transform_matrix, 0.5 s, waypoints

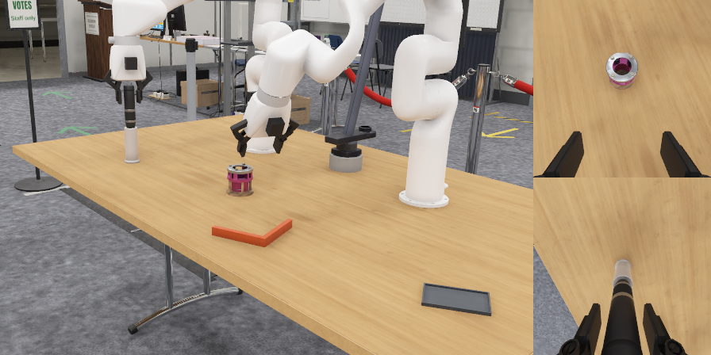R 483 -450 205, 2 3 -100, -96 27 -1, 50. L 440 116 154, -14 -45 -88, -96 29 0, 84. Camera 1348 1200 510, -62 -73 -29, -76 65 2
right matrix: -0.269 -0.963 0.021 0.483 -0.962 0.270 0.029 -0.450 -0.034 -0.013 -0.999 0.205; gripper: 0.050
left matrix: -0.250 -0.958 -0.137 0.440 -0.848 0.286 -0.447 0.116 0.468 0.005 -0.884 0.154; gripper: 0.084

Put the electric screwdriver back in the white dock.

right matrix: -0.268 -0.963 0.019 0.482 -0.963 0.269 0.028 -0.451 -0.032 -0.011 -0.999 0.225; gripper: 0.059
left matrix: -0.250 -0.958 -0.137 0.440 -0.848 0.285 -0.447 0.116 0.467 0.004 -0.884 0.155
